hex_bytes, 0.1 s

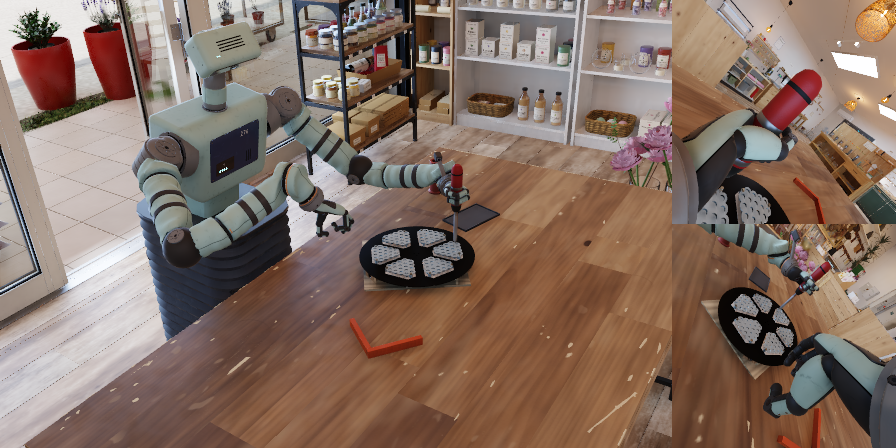R -59 842 1476, 0 100 0, 97 0 22, 18, tips 14 18 91, 14 60 92, 5 36 62. L 227 819 1580, -61 -3 -79, -79 2 61, 0, tips 30 -55 86, 16 -30 60, 5 -29 59. Base. Camera 1007, -3 48 88, 100 7 0

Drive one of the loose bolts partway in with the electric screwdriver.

800800800800800800C64800800800800800800800800800800800800800800800FFF800800800800800800800800800800800800
